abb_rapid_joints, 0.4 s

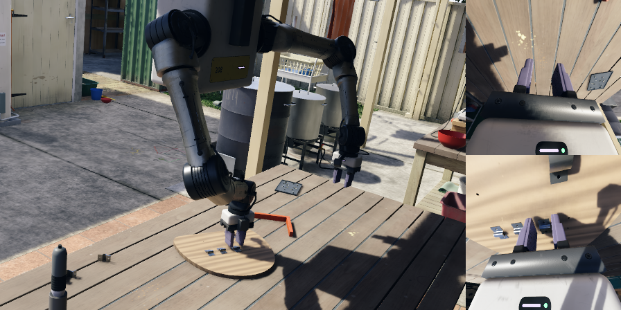R joints 31 10 -110 89 27 -71 -48, 171 25 36, 1 0 -100, 48 88 0, 28. L joints 83 68 -139 103 -111 38 -53, 348 451 189, 0 0 -100, -98 18 0, 36. Torso joints 569. Base. Camera 885 -1315 801, -47 83 -30, 84 53 13
T_ROB_R: MoveAbsJ [31.0,9.8,-110.3,89.4,27.1,-71.2,-48.2], vmax, fine, tool0;
T_ROB_R: g_MoveTo 28.3;
T_ROB_L: MoveAbsJ [83.4,67.7,-138.9,103.1,-111.4,38.0,-53.4], vmax, fine, tool0;
T_ROB_L: g_MoveTo 35.6;
Set_torso [568.9];
Set_base [0.0,0.0,0.0];

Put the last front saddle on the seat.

T_ROB_R: MoveAbsJ [31.2,12.9,-109.9,95.7,26.0,-74.5,-45.1], vmax, fine, tool0;
T_ROB_R: g_MoveTo 36.3;
T_ROB_L: MoveAbsJ [83.4,67.7,-138.8,103.2,-111.4,38.0,-53.3], vmax, fine, tool0;
